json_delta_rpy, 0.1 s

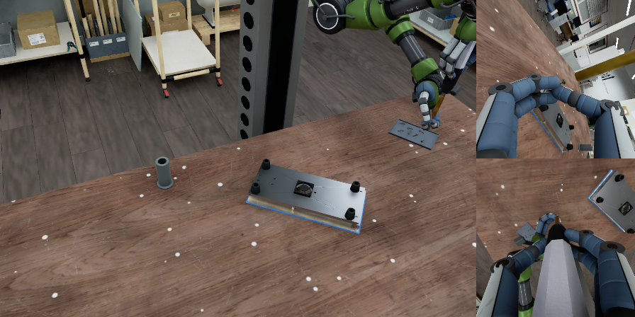R 646 -59 1142, -3 -3 -100, -23 -97 3, 19, tips 0 -17 145, 12 20 146, -12 19 146. L 637 -71 970, 63 -75 -21, -30 -48 83, 0, tips 0 4 129, 12 -4 131, -12 -3 131. Base. Camera 1071 -1044 1683, -59 44 -68, 59 81 2

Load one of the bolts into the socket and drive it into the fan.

{"right": {"position": {"x": -0.1, "y": 0.3, "z": -0.6}, "grip": 0.04}}
